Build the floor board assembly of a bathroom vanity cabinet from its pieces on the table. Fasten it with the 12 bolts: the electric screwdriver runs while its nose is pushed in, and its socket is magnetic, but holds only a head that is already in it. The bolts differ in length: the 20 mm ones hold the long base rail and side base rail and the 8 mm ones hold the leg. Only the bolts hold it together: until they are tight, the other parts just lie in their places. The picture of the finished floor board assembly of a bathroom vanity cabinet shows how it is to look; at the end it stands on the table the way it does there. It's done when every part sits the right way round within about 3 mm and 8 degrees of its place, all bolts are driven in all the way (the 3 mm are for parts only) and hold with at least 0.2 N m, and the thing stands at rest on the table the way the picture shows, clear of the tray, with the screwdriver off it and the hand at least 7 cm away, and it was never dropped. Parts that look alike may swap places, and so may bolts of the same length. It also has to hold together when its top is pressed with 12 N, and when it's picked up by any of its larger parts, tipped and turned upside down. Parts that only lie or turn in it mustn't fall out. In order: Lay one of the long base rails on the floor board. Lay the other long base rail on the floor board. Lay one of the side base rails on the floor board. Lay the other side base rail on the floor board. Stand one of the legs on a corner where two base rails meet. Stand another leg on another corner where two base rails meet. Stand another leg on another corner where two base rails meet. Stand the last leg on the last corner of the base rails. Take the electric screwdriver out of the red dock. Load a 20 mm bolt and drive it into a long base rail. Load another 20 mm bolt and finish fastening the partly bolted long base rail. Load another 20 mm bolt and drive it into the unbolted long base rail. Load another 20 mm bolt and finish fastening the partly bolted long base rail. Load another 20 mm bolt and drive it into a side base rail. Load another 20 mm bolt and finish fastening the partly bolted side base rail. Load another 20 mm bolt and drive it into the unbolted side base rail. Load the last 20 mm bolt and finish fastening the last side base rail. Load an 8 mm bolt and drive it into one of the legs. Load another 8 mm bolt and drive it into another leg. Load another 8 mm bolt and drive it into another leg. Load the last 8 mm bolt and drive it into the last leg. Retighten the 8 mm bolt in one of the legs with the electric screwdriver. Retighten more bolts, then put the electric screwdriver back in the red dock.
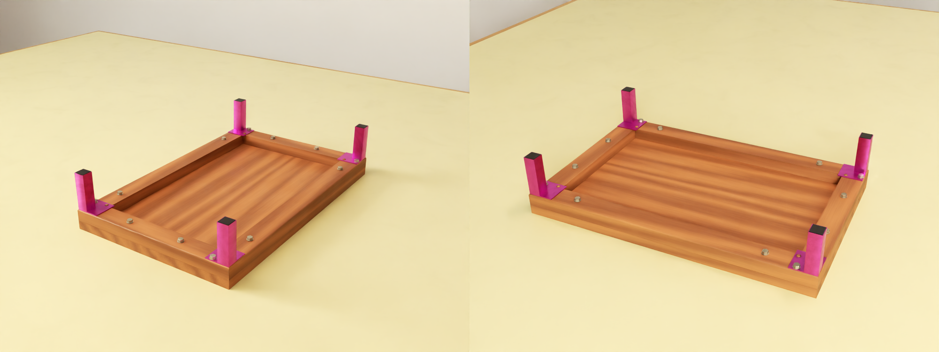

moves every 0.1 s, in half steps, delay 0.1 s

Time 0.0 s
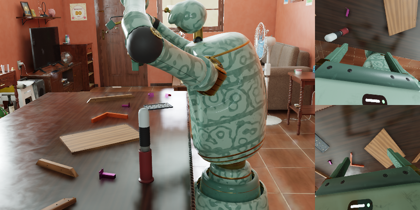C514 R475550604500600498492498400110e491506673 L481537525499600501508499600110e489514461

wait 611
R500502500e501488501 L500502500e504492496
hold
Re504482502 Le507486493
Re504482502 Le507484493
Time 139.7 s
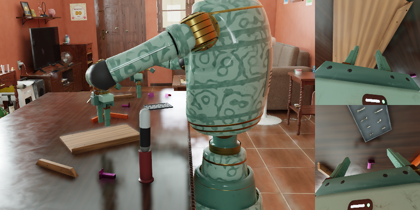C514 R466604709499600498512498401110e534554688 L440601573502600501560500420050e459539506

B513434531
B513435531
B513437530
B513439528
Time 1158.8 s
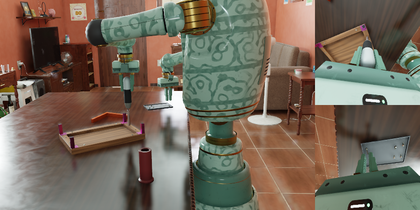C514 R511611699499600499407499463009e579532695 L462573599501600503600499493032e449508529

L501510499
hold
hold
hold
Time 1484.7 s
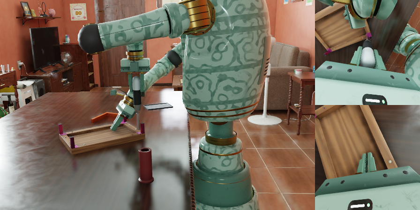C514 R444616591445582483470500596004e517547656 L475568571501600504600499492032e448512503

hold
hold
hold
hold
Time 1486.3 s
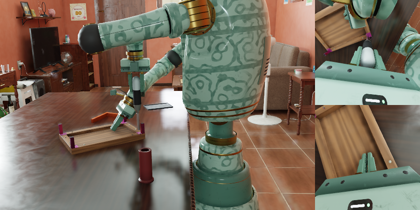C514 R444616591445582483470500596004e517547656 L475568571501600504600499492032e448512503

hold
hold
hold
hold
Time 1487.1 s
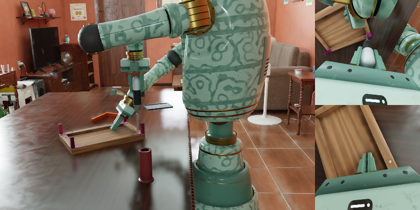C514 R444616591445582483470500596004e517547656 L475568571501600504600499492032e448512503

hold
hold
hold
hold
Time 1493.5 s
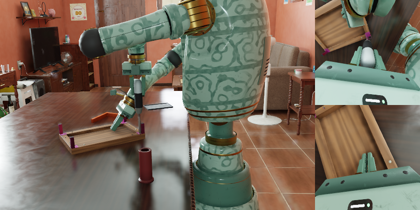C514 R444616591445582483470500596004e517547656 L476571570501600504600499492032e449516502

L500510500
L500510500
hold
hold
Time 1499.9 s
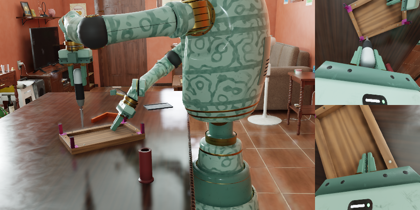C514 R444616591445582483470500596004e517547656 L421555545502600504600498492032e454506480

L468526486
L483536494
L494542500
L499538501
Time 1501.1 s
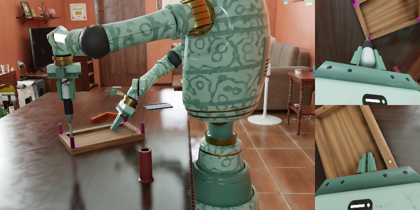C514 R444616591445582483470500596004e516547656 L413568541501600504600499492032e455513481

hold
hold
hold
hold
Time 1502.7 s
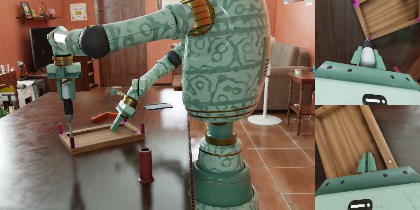C514 R444616591445582483470500596004e516547656 L413568541501600504600499492032e454513481

hold
hold
hold
hold
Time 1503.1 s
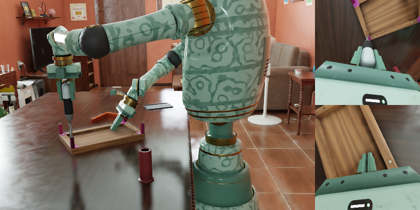C514 R444616591445582483470500596004e516547656 L413568541501600504600499492032e454513481

hold
hold
hold
hold
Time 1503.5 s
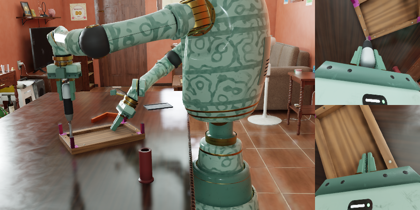C514 R444616591445582483470500596004e516547656 L413568541501600504600499492032e454513481

hold
hold
hold
hold
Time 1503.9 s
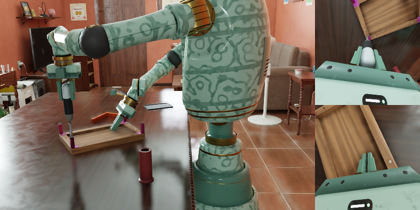C514 R444616591445582483470500596004e516547656 L413568541501600504600499492032e454513481

hold
hold
hold
hold
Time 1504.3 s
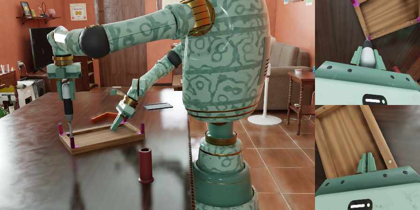C514 R444616591445582483470500596004e516547656 L413568541501600504600499492032e454513481

hold
hold
hold
hold
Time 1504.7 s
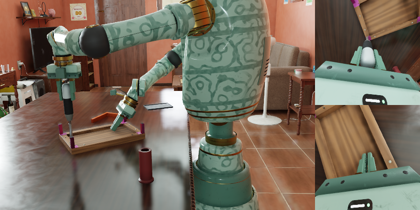C514 R444616591445582483470500596004e516547656 L413568541501600504600499492032e454513481

hold
hold
hold
hold
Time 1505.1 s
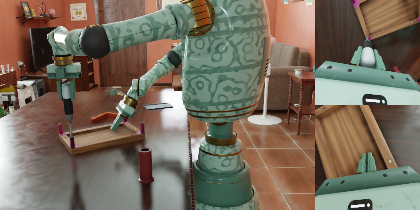C514 R444616591445582483470500596004e516547656 L413568541501600504600499492032e454513481

hold
hold
hold
hold
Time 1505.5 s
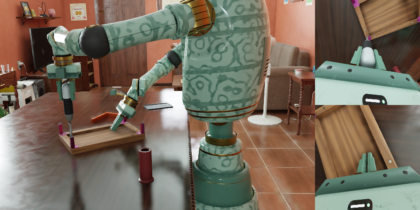C514 R444616591445582483470500596004e516547656 L413568541501600504600499492032e454513481

hold
hold
hold
hold
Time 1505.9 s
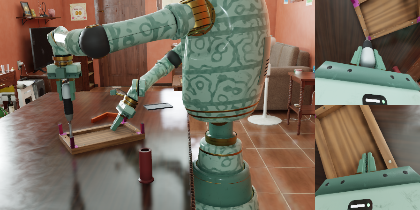C514 R444616591445582483470500596004e516547656 L413568541501600504600499492032e454513481

hold
hold
hold
hold
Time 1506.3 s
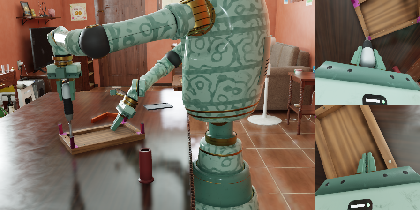C514 R444616591445582483470500596004e516547656 L413568541501600504600499492032e454513481

hold
hold
hold
hold
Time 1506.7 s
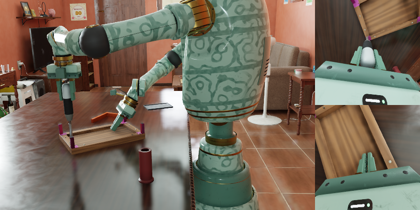C514 R444616591445582483470500596004e516547656 L413568541501600504600499492032e454513481

hold
hold
hold
hold
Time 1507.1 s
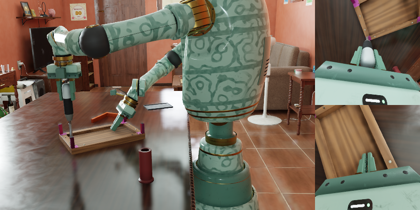C514 R444616591445582483470500596004e516547656 L413568541501600504600499492032e454513481

hold
hold
hold
hold
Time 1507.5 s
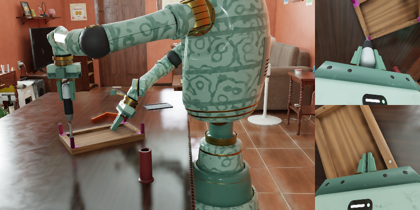C514 R444616591445582483470500596004e516547656 L413568541501600504600499492032e454513481

hold
hold
hold
hold
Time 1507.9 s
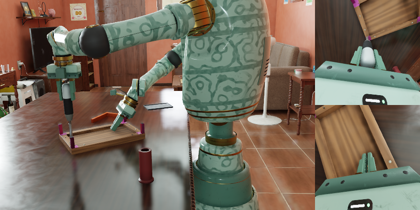C514 R444616591445582483470500596004e516547656 L413568541501600504600499492032e454513481

hold
hold
hold
hold
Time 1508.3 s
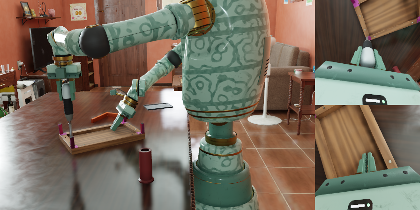C514 R444616591445582483470500596004e516547656 L413568541501600504600499492032e454513481

hold
hold
hold
hold
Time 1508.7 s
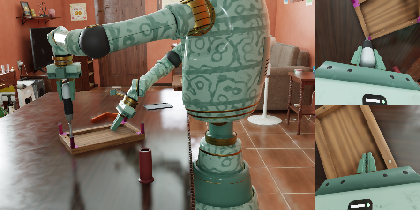C514 R444616591445582483470500596004e516547656 L413568541501600504600499492032e454513481

hold
hold
hold
hold
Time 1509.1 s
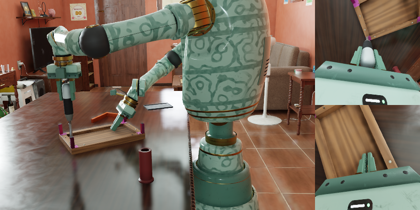C514 R444616591445582483470500596004e516547656 L413568541501600504600499492032e454513481

hold
hold
hold
hold
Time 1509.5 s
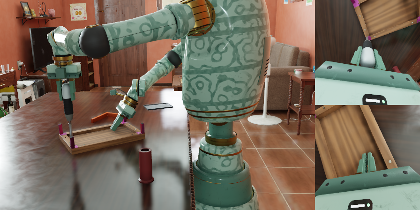C514 R444616591445582483470500596004e516547656 L413568541501600504600499492032e454513481

hold
hold
hold
hold
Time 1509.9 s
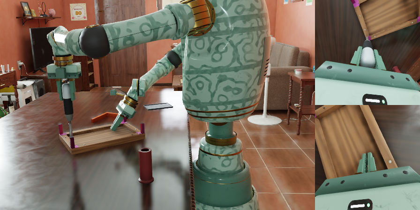C514 R444616591445582483470500596004e516547656 L413568541501600504600499492032e454513481

hold
hold
hold
hold
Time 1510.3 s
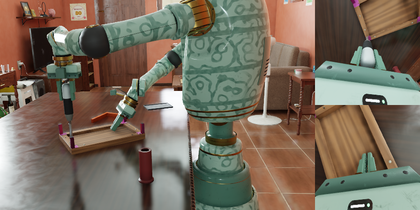C514 R444616591445582483470500596004e516547656 L413568541501600504600499492032e454513481

hold
hold
hold
hold
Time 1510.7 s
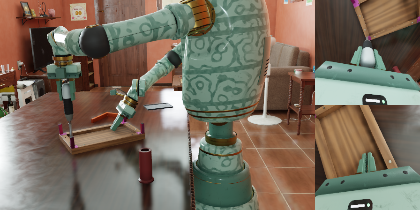C514 R444616591445582483470500596004e516547656 L413568541501600504600499492032e454513481

hold
hold
hold
hold
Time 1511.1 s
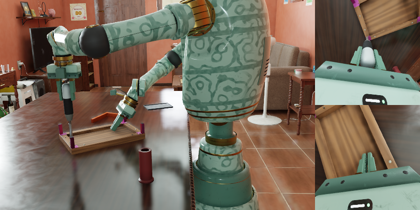C514 R444616591445582483470500596004e516547656 L413568541501600504600499492032e454513481

hold
hold
hold
hold
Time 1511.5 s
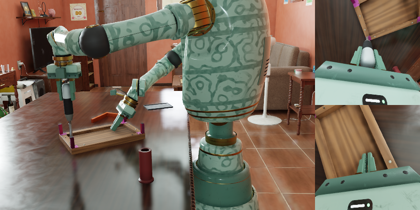C514 R444616591445582483470500596004e516547656 L413568541501600504600499492032e454513481

hold
hold
hold
hold
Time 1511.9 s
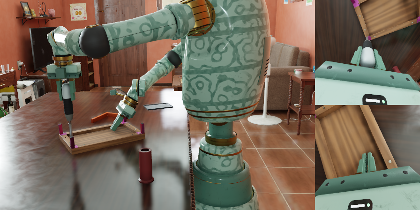C514 R444616591445582483470500596004e516547656 L413568541501600504600499492032e454513481

hold
hold
hold
hold
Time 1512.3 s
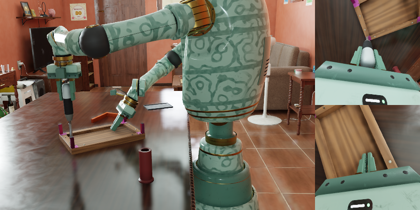C514 R444616591445582483470500596004e516547656 L413568541501600504600499492032e454513481

hold
hold
hold
hold
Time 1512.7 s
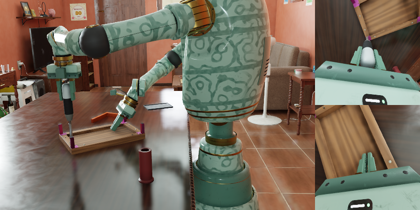C514 R444616591445582483470500596004e516547656 L413568541501600504600499492032e454513481

hold
hold
hold
hold
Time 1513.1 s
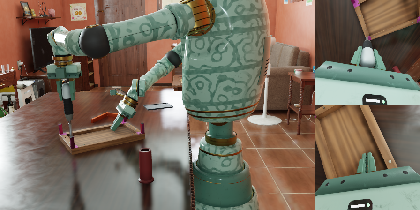C514 R444616591445582483470500596004e516547656 L413568541501600504600499492032e454513481

hold
L500498497
L500502494
L499508493
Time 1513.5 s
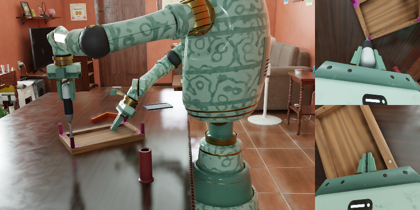C514 R444616591445582483470500596004e516547656 L413568541502600504600499492032e455513481

L498510491
L498508491
L499506496
L500504497
